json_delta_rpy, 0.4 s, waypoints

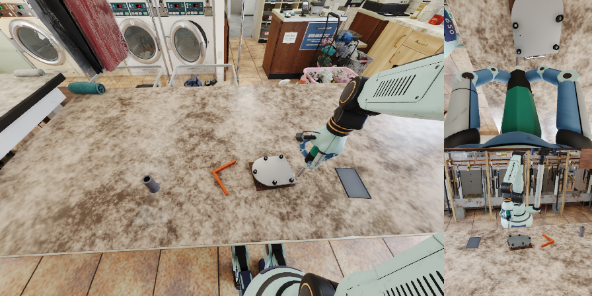R 334 -119 200, -2 4 -100, 84 -54 -4, 28, tips 0 -22 132, 20 10 133, -19 12 132. Base. Camera 57 207 639, 62 -3 -79, -4 -100 0

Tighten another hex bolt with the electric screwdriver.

{"arm": {"position": {"x": 0.9, "y": 13.7, "z": -17.4}, "rotation": {"roll": 0.0, "pitch": -0.7, "yaw": 0.0}, "grip": 0.10, "thumb": {"thumb_x": 0.0, "thumb_y": 17.4, "thumb_z": -12.5}, "index": {"index_x": -26.5, "index_y": -14.6, "index_z": -22.5}, "middle": {"middle_x": 23.0, "middle_y": -13.6, "middle_z": -19.3}}, "base": {"forward": 0.0, "left": -0.2, "turn_left": 0.0}}
